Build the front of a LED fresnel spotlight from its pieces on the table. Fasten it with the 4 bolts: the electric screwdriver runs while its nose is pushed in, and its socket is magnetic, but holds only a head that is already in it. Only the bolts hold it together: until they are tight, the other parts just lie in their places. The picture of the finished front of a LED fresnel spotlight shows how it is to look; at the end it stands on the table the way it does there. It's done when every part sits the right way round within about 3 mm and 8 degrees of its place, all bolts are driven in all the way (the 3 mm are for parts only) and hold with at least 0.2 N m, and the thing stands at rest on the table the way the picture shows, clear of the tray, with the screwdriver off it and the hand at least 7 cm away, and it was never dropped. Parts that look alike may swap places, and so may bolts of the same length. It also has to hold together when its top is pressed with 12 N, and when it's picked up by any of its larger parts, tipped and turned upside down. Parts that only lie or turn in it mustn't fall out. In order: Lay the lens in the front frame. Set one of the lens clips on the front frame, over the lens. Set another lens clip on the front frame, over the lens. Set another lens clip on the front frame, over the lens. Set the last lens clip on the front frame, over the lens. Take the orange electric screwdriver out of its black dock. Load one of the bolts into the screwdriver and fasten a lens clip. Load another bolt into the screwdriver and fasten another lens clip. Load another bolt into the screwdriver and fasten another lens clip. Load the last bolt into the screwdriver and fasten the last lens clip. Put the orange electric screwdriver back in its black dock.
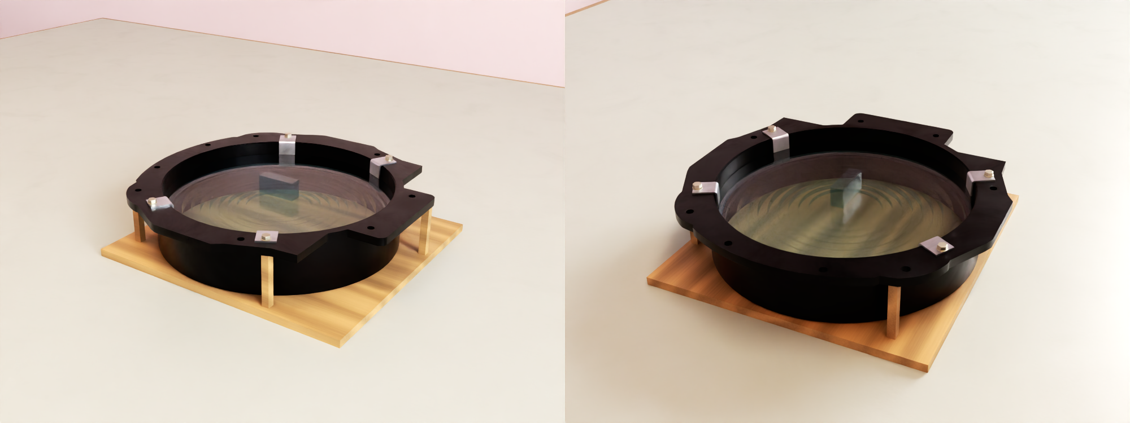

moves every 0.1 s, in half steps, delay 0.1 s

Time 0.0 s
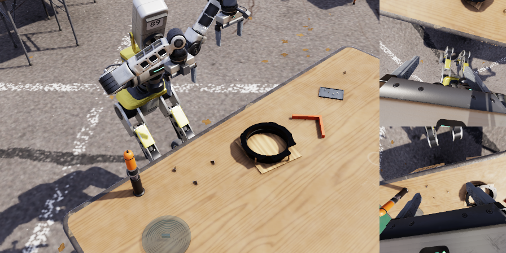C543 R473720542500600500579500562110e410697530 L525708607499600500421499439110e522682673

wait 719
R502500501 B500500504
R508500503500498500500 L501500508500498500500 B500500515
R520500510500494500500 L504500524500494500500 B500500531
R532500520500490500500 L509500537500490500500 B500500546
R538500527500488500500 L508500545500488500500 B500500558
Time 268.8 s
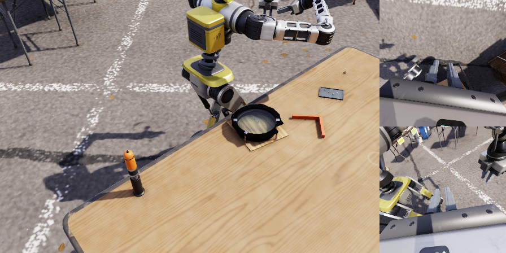C543 R598732713423547543550504587012e630714619 L596776776500600502597501474021e529694779

L502502501
hold
hold
hold
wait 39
R502502497498500499500
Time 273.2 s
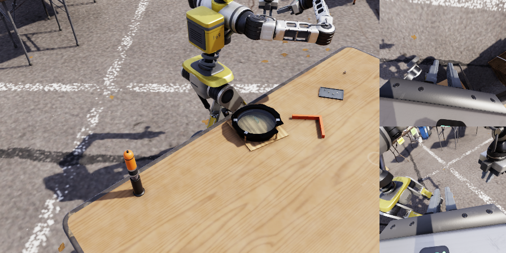C543 R598732713423547543550504586012e630714619 L596776776500600502597501474021e529694779

R511506489495502496500
R524512478491504495500
R542520462483506492500
R559526447477510487500
R565530439474512485500
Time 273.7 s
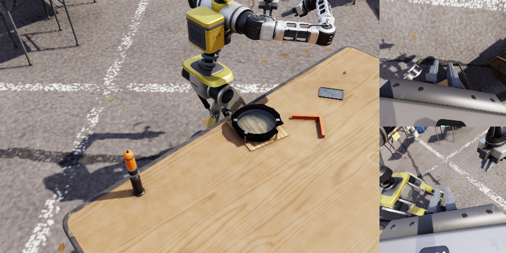C543 R605735707427555541554509584012e630713615 L596776776500600502597501474021e529694779

R568534436472512483500
R571534438472512483500
R572536440472514483500
R572540440475514483500e493484477
R573540443476514482500 Le500500500
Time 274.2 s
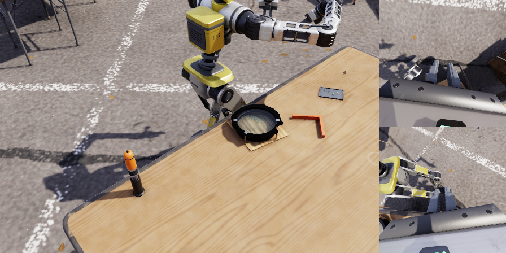C543 R624744690441574533566520572012e628709607 L596776776500600502597501474021e529694779

R571542444476516482500e497492485
R571546448475516483500
R571542451479518481500
R571548451479518481500
R572550453479518481500
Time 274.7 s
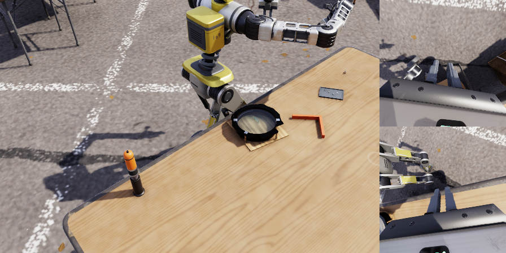C543 R644756676459588524580522556012e627707602 L596776776500600502597501474021e529694779

R573550455479518481500
R573550455480518480500
R574550454482518478500
R577550453483520476500
R577550453483520476500e503502510
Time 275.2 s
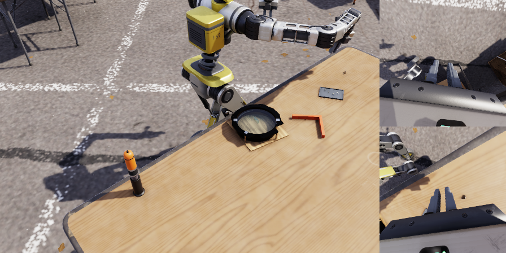C543 R664770663479597512591515538012e627709603 L596776776500600502597501474021e529694779

R576550455484520478500
R568550459486518479500
R552550469491514483500
R533542480494510488500
R516530489
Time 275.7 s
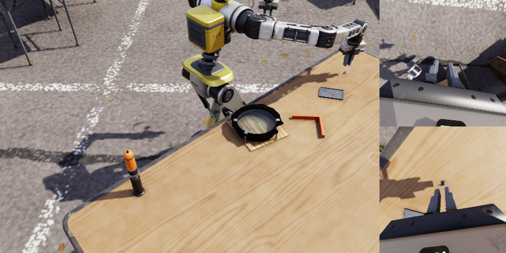C543 R681783652498600501598502521012e628712607 L596776776500600502597501474021e529694779

R505520496
hold
R499502502498500499500
hold
hold
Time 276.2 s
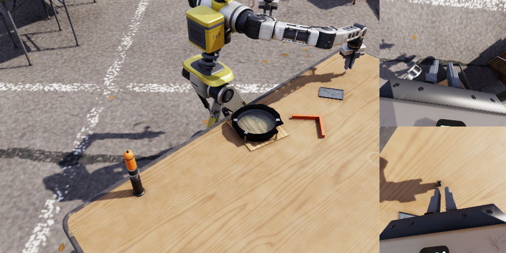C543 R682787652500600500598500520012e628714608 L596776776500600502597501474021e529694779

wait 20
R499506504
R497514510
R494522518503498500500
R494526521
R495526516500498500500
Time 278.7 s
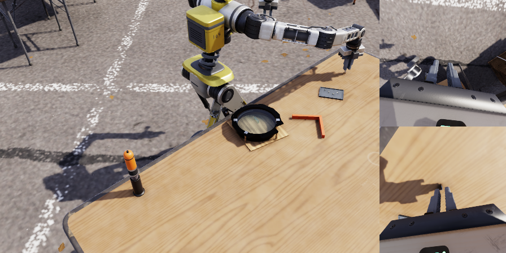C543 R682790654500600501598500521012e628715609 L596776776500600502597501474021e529694779

R497522508
R499516502
R500512500
hold
hold
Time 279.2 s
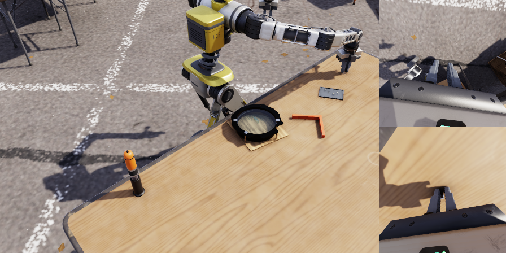C543 R681795656500600501598500522012e628717612 L596776776500600502597501474021e529694779

hold
R500500500
hold
R500500500500500500488
hold
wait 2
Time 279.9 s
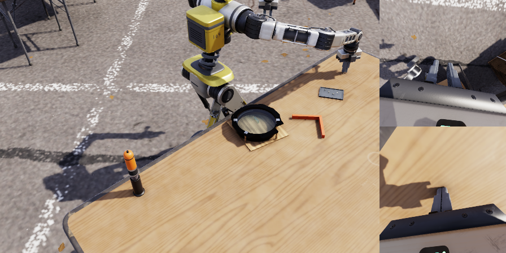C543 R681795656500600501598500522000e628717612 L596776776500600502597501474021e529694779

hold
R500494500
R500484500
R500474500
R500466500
R502466501
R501474498
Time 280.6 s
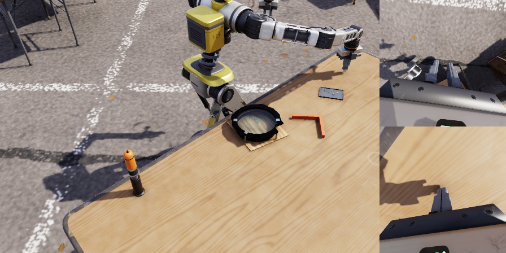C543 R681791656500600501598500522000e628715610 L596776776500600502597501474021e529694779

R500484500
hold
hold
hold
hold
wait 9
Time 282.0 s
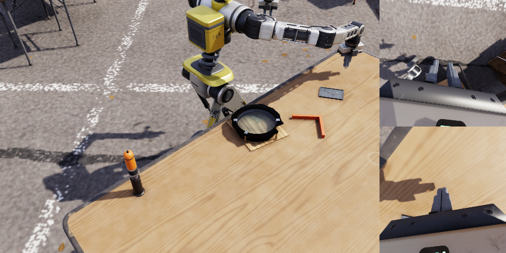C543 R681787656500600501598500522000e628714609 L596776776500600502597501474021e529694779

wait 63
R500498500
R500494500
R500486500
R500478500
R501474498
R500474500
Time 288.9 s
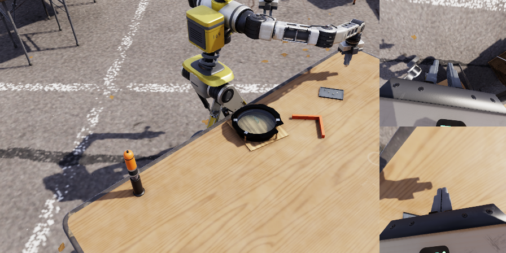C543 R681783656500600501598500522000e628713609 L596776776500600502597501474021e529694779

R500480500
R500486500
R500492500
hold
hold
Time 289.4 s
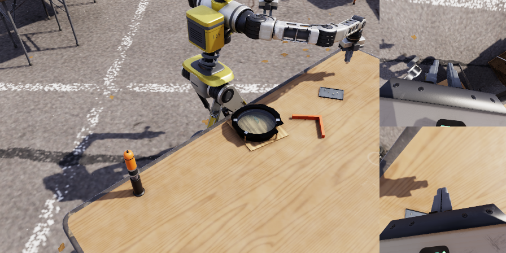C543 R681779656500600501598500522000e628711608 L596776776500600502597501474021e529694779

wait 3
B498500499
R501500493 L505500496 B489500492
R498500476500504500500 L514500488500504500500 B474500481
R496498456501508498500 L524496476500508500500 B460501471
R494498449501508498500 L529494469501508498500 B451502465
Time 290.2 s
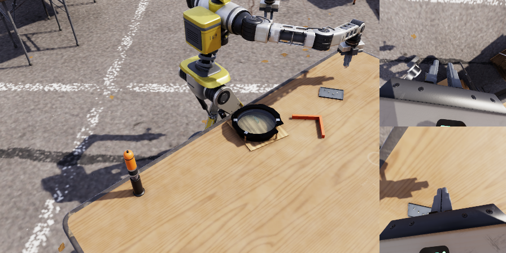C543 R675779642500600500599500516000e622711600 L596777767499600501595501468021e529695774

R494498459500506500500 L523498477501506498500 B449502464
R495498481 L510502490 B455501468
R501500506 L498502503500500500500 B468501477
R508502532500494500500 L487504520500496500500 B485500489
R512502547500492500500 L478504531499492502500 B498500495
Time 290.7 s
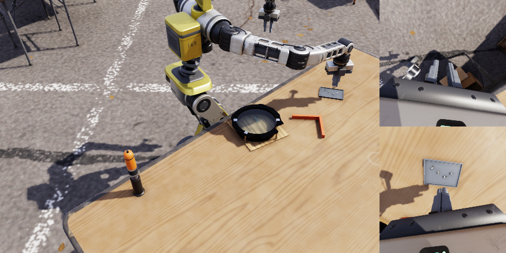C543 R650779606501600501600499502000e591710569 L591776740501600502589501455021e526695755

R510502539499494502500 L482502526499494502500 B503500492
R503500510 L495500506 B502500484
R496498482500502500500 L509498489500502500500 B500500476
R493500467501506498500 L517500478500506500500 B499500469
R490502464501508498500 L520500475500508500500 B499500462
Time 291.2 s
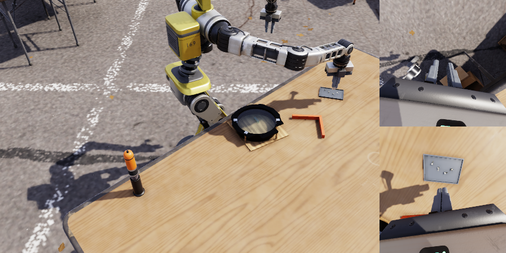C543 R650779601500600501600500499000e589711568 L595776737500600502588501452021e528695756

R487500465500506500500 L518500474500506500500 B500500455
R487500465500506500500 L517500475500506500500 B500500448
R486500466502506501500 L517500475500506500500 B500500443
R485500471502506501500 L514498475501506498500 B499500438
R484500475500506500500 L512500479501504498500 B500500433
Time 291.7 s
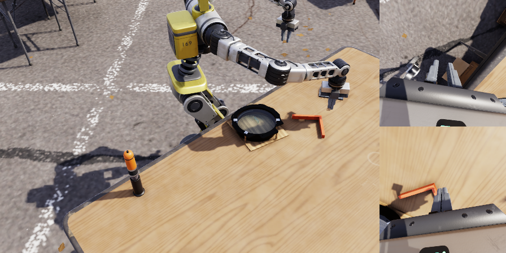C543 R633779562501600501596500474000e567710545 L614776708500600501573501432021e551697741

R484500478 L509500479500504500500 B500500428
R486500479499504502500 L508500481500504500500 B500500425
R485500483 L504500482500504500500 B500500422
R487500487500504500500 L503500487500504500500 B500500420
R489500491 L501500488 B500500418
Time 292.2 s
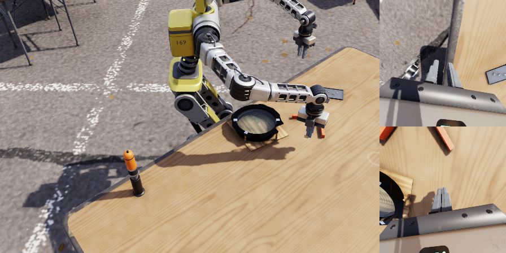C543 R598779521500600500583500445000e531710525 L626776665501600502548501412021e575698715

R491500493500502500500 L500500490498502499500 B500500417
R492500494 L501498493 B500500416
L501500496 B500500417
B500500418
R503500502 L500500503 B500500420
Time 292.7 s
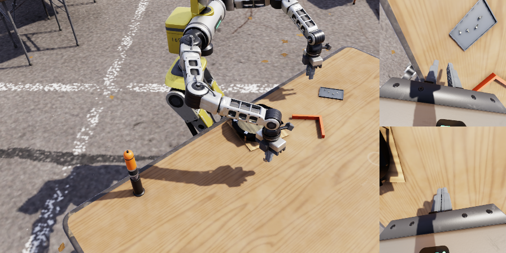C543 R551779492501600500561500421000e488709517 L624776619501600501517500401021e591698683

R506500502 L501500506 B500500422
R510500503 L503500510 B500500425
R513500503500498500500 L504500511500498500500 B500500428
R516498502500496500500 L507498513500496500500 B500500433
R520498503500496500500 L508498516500496500500 B500500438
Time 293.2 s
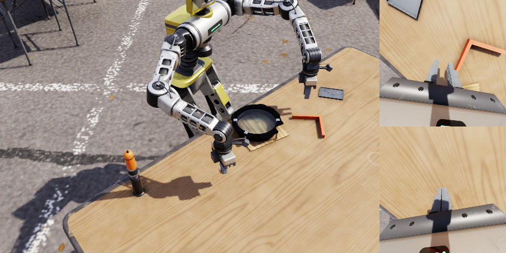C543 R506779481501600500537500407000e452710523 L611776584501600500489500401021e597698653

R525500504500496500500 L509500517500496500500 B500500443
R526500502500496500500 L511500519500496500500 B500500449
R528500499500496500500e523494493 L512500520500496500500 B500500455
R533500500500494500500 L516500522500494500500 B500500462
R534498499499494502500 L517502524500494500500 B500500469
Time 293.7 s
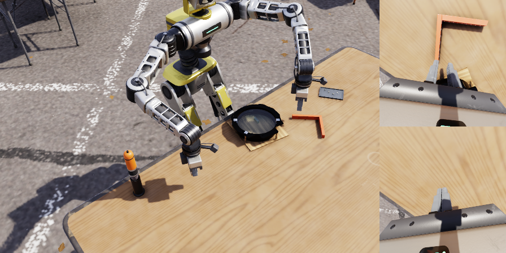C543 R481779480501600500522500403000e431710531 L601776566502600500474501403021e599697634

R537500498500494500500 L519500525500494500500 B500500476
R538500497500494500500 L519500525500494500500e511488521 B500500483
R538500500500494500500 L519500525500492500500 B500500491
R540498498500492500500 L518500526500492500500
R535498497500494500500 L519500525500494500500
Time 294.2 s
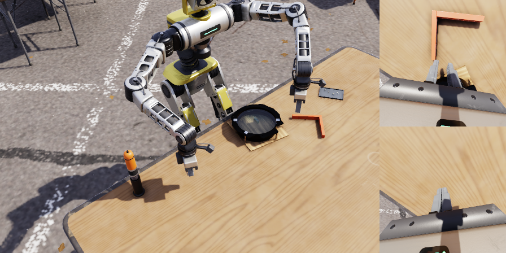C543 R479779480501600500521500402000e429710533 L599776565502600500473501404021e601695631

R526500500500496500500 L513500515
R510502500 L505500506500498500500
R504502501 L502500504
hold
hold
